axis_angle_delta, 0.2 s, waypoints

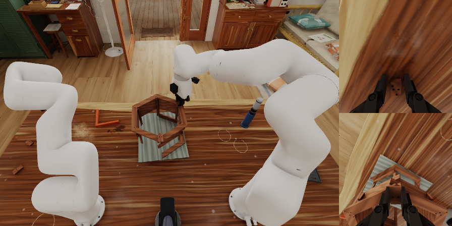R 504 -80 200, 0 0 -100, -83 -56 0, 21. L 570 637 28, 0 0 -100, -87 -50 0, 36. Camera -83 -3 804, 64 -2 -77, -4 -100 0

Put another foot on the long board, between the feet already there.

right position: 0.0 0.0 -0.2; gripper: 0.0
left position: 0.0 0.0 -0.3; rotation: 0.34 -0.88 0.32 0.1
